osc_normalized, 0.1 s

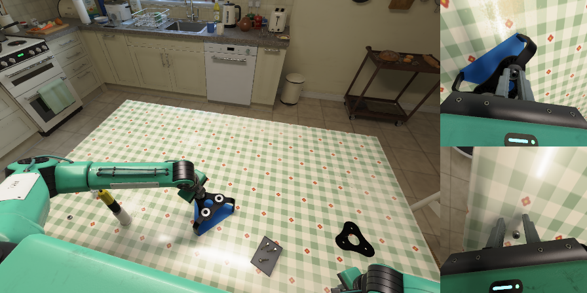R 298 -342 34, 0 1 -100, 87 49 0, 32. L 498 197 105, 25 -10 -96, 90 -34 27, 15. Head 14 46. Camera 133 19 797, 67 17 -72, 24 -97 0

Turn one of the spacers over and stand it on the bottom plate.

[0.000, 0.000, 0.000, 0.000, 0.000, 0.000, 0.41, 0.003, -0.003, -0.004, 0.009, 0.044, 0.001, 0.99, 0.000, 0.000]
